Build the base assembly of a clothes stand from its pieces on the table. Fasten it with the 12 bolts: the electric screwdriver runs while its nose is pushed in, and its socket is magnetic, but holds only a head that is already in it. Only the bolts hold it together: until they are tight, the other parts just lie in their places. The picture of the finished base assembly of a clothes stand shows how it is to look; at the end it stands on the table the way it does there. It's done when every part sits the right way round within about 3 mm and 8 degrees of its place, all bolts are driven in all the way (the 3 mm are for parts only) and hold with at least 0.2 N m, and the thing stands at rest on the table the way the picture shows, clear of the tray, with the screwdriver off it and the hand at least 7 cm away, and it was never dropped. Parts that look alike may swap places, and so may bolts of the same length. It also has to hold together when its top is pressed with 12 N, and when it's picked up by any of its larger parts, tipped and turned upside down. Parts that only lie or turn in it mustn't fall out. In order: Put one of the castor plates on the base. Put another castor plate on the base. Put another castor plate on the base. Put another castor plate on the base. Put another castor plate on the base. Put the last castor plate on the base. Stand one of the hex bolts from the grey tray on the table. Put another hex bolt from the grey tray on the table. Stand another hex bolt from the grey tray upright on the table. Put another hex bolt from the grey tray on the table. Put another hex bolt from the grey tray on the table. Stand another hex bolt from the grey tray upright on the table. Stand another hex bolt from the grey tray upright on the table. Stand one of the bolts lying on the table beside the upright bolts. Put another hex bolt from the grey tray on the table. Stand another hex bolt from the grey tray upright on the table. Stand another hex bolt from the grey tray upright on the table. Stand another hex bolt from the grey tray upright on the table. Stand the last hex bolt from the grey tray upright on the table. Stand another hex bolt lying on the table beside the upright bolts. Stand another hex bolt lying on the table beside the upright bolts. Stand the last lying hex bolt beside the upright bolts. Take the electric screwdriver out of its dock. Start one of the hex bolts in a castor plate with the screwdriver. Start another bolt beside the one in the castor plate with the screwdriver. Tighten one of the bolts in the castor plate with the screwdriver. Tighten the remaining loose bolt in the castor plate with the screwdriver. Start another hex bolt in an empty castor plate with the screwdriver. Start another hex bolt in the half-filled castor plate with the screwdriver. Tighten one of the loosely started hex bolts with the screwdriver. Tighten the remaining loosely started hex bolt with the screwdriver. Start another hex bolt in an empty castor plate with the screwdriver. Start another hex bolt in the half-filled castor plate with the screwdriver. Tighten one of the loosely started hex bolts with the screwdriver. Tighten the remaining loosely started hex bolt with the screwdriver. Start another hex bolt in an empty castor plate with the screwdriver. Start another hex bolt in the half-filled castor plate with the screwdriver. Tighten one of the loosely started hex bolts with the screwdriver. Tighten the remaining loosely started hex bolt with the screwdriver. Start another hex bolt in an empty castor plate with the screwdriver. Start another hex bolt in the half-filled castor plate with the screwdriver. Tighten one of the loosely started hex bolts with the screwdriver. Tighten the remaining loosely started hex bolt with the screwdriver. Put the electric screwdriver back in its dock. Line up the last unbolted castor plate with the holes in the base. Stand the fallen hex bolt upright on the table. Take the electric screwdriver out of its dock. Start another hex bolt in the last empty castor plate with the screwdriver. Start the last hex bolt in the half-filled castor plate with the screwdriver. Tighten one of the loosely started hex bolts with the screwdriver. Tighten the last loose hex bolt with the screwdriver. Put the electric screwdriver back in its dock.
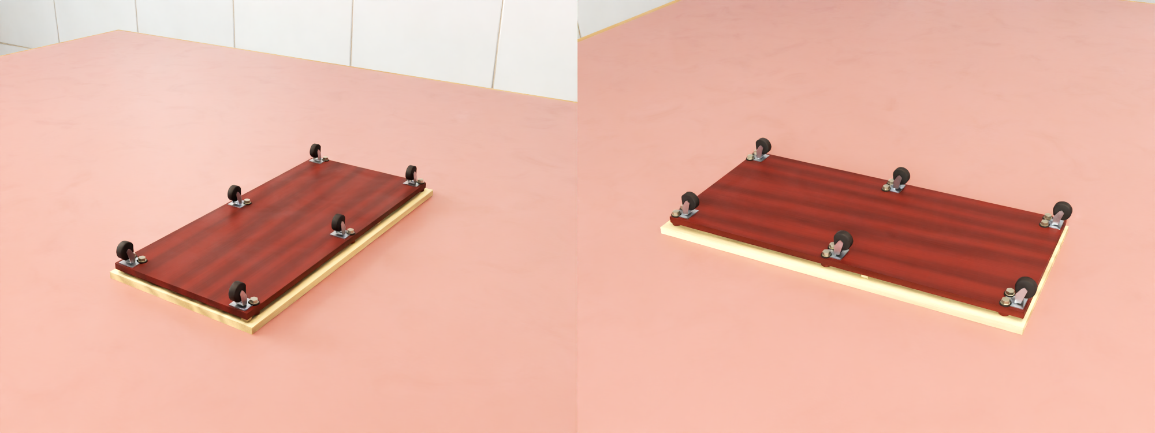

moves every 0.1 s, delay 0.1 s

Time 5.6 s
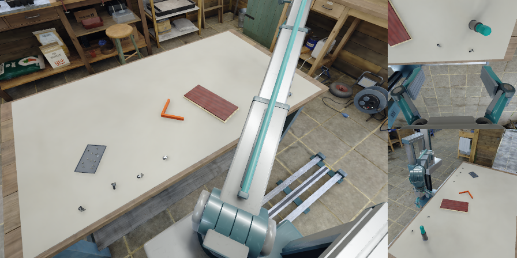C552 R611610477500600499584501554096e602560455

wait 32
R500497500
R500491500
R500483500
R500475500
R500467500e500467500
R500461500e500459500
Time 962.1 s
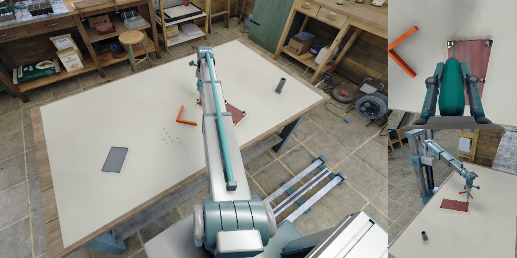C552 R512689478495600503567501574028e516631451

hold
hold
hold
hold
hold
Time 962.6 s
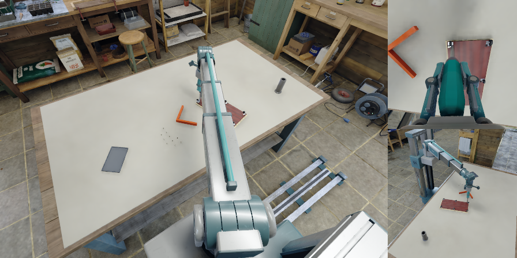C552 R512689478495600503567501574028e516631451

hold
hold
hold
hold
hold
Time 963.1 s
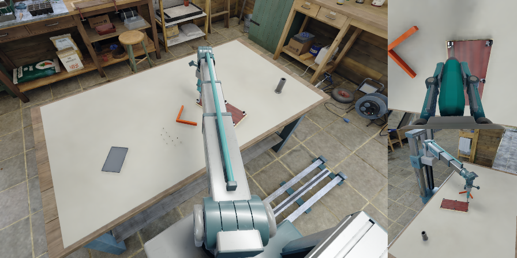C552 R512689478495600503567501574028e516631451

hold
hold
hold
hold
hold
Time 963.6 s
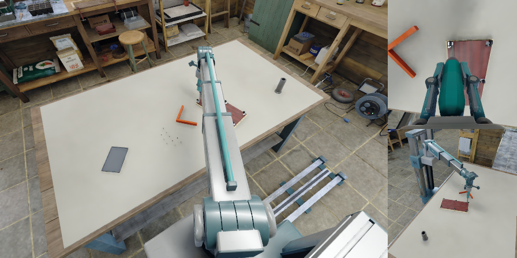C552 R512689478495600503567501574028e516631451

hold
hold
hold
hold
hold
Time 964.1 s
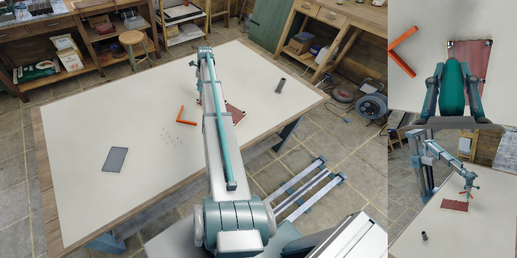C552 R512689478495600503567501574028e516631451

hold
hold
hold
hold
hold
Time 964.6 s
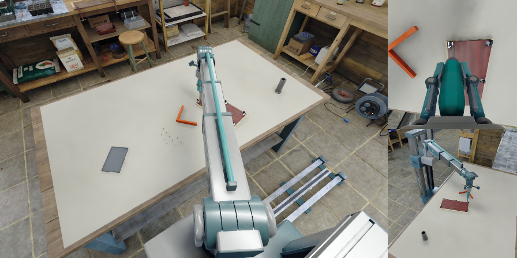C552 R512689478495600503567501574028e516631451

hold
hold
hold
hold
R500503500
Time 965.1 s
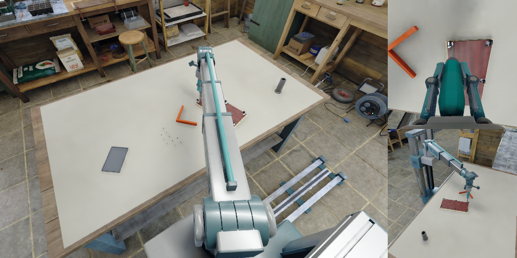C552 R512689478495600503567501574028e516631451

R501500500
R502498500500500502500
R505498500500500504500
R508500500500500507500
R512502502498500510500
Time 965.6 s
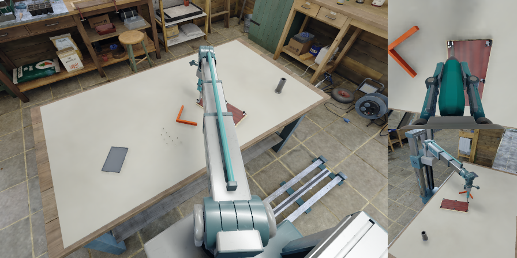C552 R513689478493600503567502574028e517631450

R514502504497500512500
R516503503498499513500
R516503501499499514500
R516504499501500514500
R515504498502500513500
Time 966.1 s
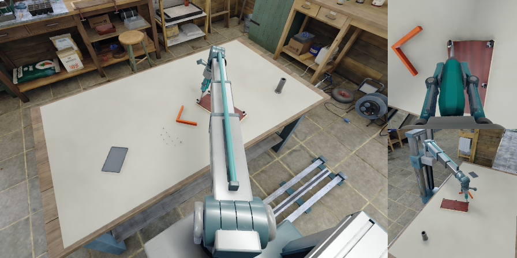C552 R518689478476597501565516574028e530633453

R513504498502500512500
R511504498501500510500
R508503499501500508500
R505502500
R503500499
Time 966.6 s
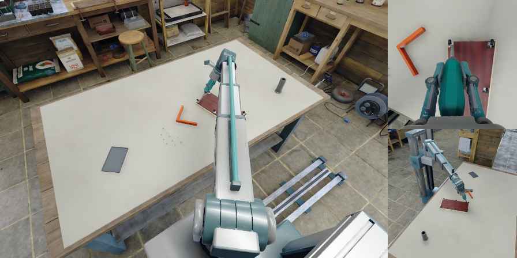C552 R523691478461592503562524574028e542636451

R502499499500500501500
R502497499
R502496499
hold
hold
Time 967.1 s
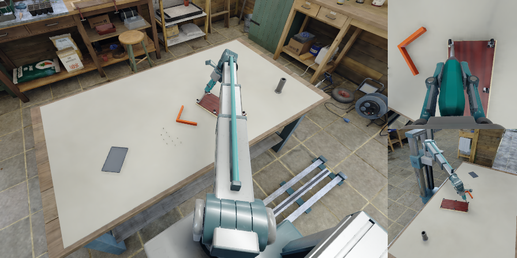C552 R524690477460592503562525575028e544637450

hold
hold
R500499500
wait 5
R498498500500500498500
R494494500500500494500
R487489499500500488500
R480487498500501483500
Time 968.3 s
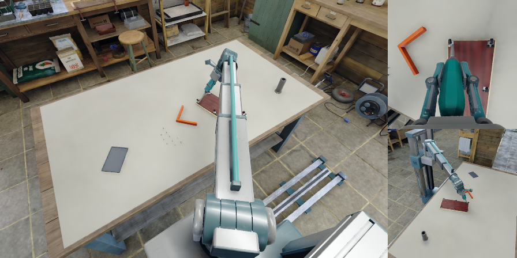C552 R523690477462592503562524574028e543636451

R474487496500501480500
R473491496500501480500
R474494495500500482500
R478497496500500485500
R483499497500500489500
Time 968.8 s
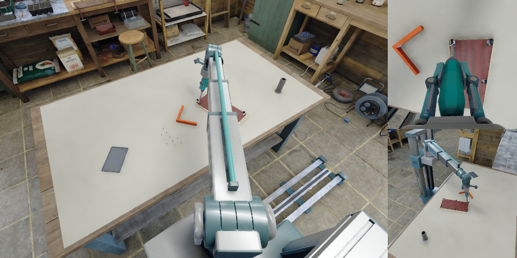C552 R514686476485599503567508574028e523629449

R489502498
R494504499
R498505500
R499506500
R499506500
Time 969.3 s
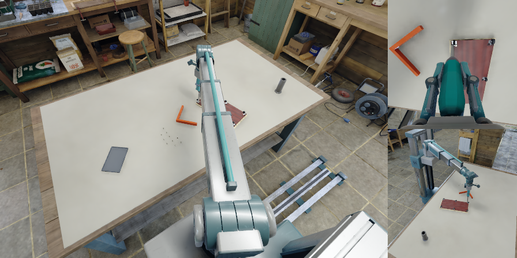C552 R510687475495600503567501574028e514629448

R499507500
R499508501
R499509501
hold
R500506501
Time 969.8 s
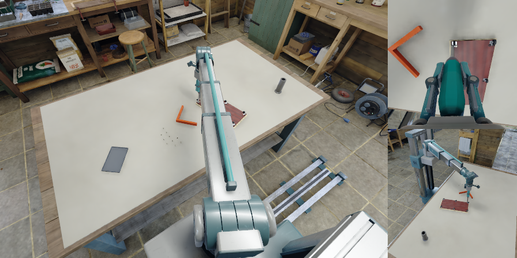C552 R510689476495600503567501574028e514631449

hold
hold
hold
hold
hold
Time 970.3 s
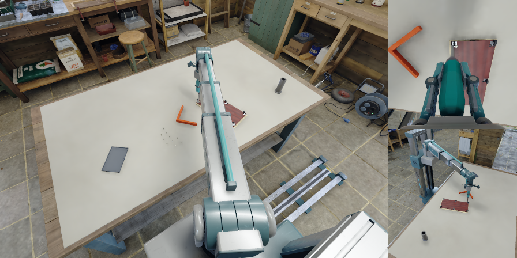C552 R510689476495600503567501574028e514631449

hold
hold
hold
hold
hold
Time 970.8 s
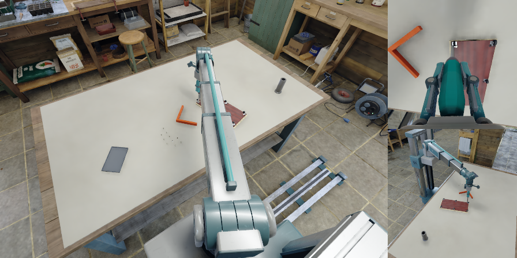C552 R510689476495600503567501574028e514631449

hold
hold
hold
hold
R500503500500501500500
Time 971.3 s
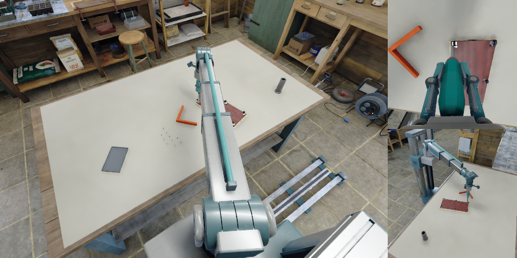C552 R510689476495600503567501574028e514631449

hold
hold
hold
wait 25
R500500500
R501498498502500501500
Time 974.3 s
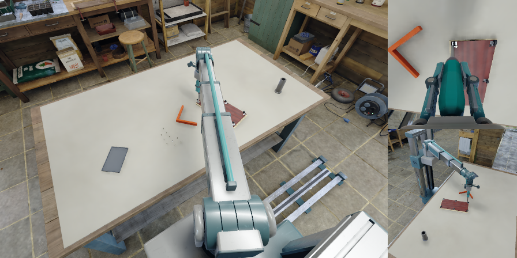C552 R510689476495600503567501574028e514631449

R501499495504500501500
R501500492507500501500
R499502488510500499500
R498502486513501498500
R498503485514501499500
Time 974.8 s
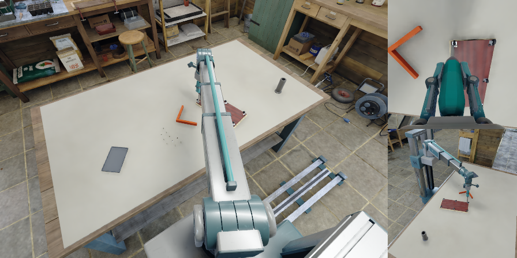C552 R510689473495599509567497574028e515631443

R500504485514501501500
R502504485514500502500
R503505486513500503500
R503505487512500503500
R502505490510500502500
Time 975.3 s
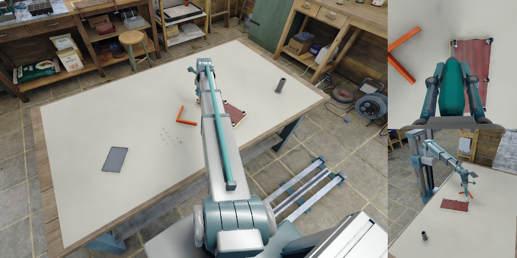C552 R510690467494596528568483571028e515634426

R502503493507500502500
R501502495505500501500
hold
R500500498
R500498499
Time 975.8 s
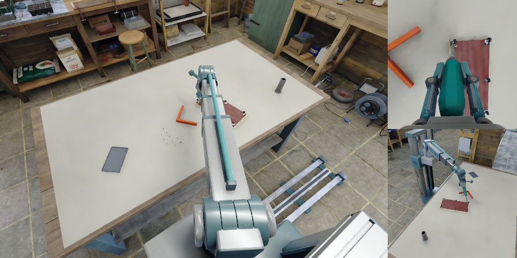C552 R511691464492592538569478569028e517636417

R500497498
hold
hold
hold
hold
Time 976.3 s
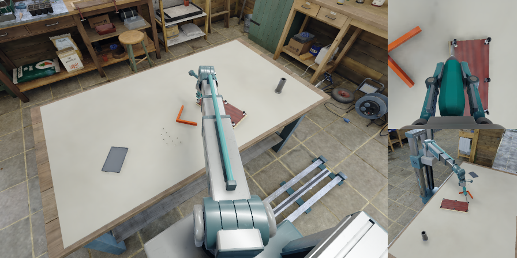C552 R511690463492592538569477569028e517636416

hold
hold
hold
hold
hold
hold
hold
R500499500
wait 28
R500498499
R499490497
R498480493499500500500
R491471484497500499500
R482467475495500499500
R469471465493499498500
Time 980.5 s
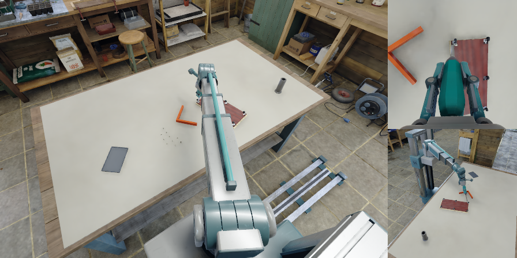C552 R510686462492592537569478569028e516632415

R458477458491500498500
R453486453489500498500
R451492450488500498500
R452497449488500498500
R453500448487500498500
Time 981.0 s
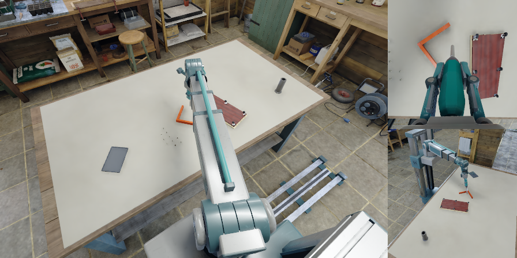C552 R495677446495596526568484572028e503623406

R453501449487500498500
R452502450487500498500
R453504451488500498500
R455507453489500498500
R460513459491500498500
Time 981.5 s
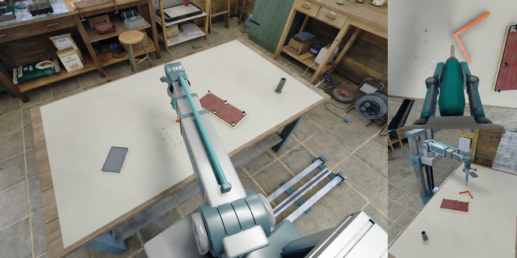C552 R477678426498600510568494573028e486622396

R466519465492500499500
R475523474494500499500
R484523482
R491517490497500500500
hold
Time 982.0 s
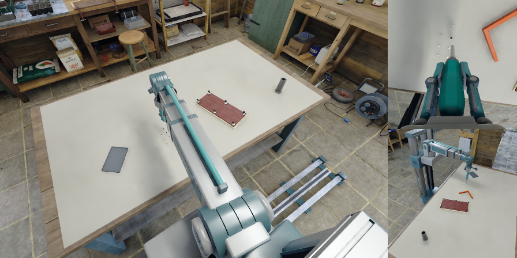C552 R464685413501600500568500574028e474627390

hold
R500500499
hold
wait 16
R502501498
R506504495
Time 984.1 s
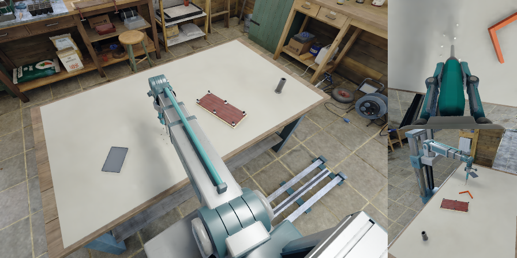C552 R463688411501600498568501574028e473630389

R508506492501500501500
R508505493
R505503495
hold
hold
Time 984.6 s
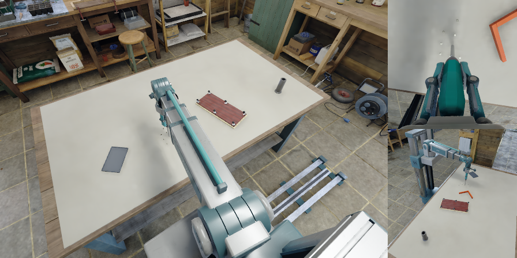C552 R466689409500600499568501574028e476631387

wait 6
R499499500
R498499500500500499500
R498499500500500498500
R498499500
hold
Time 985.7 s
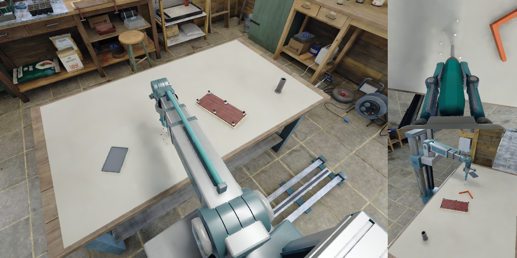C552 R465690409501600499568500574028e475631386

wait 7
R500500500
R500501500
R500502500
hold
hold
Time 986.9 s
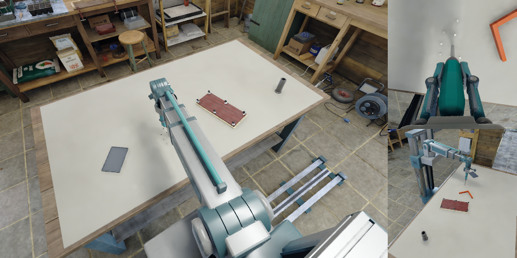C552 R465690409502600499568500574028e475632387

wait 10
R500501500
R501503500
R501504500
R501505500
R500505500
hold
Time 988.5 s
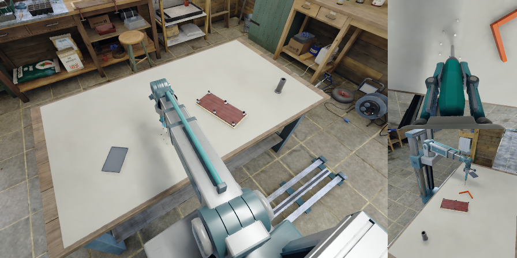C552 R465691409501600499568500574028e475632387

hold
hold
hold
hold
R500500500
